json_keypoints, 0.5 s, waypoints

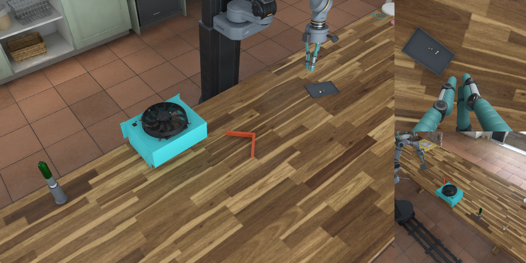R 618 -37 167, 14 -10 -98, 83 -54 18, 15. Base. Camera 1436 -1267 1205, -57 39 -72, 60 80 -4
{"arm": {"points": [600.6, -25.0, 285.2, 603.2, -27.8, 164.0, 632.2, -46.7, 170.2]}, "base": [0.0, 0.0, 0.000]}

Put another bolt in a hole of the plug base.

{"arm": {"points": [633.7, 38.5, 166.8, 636.9, 36.1, 45.6, 665.9, 17.2, 51.9]}}
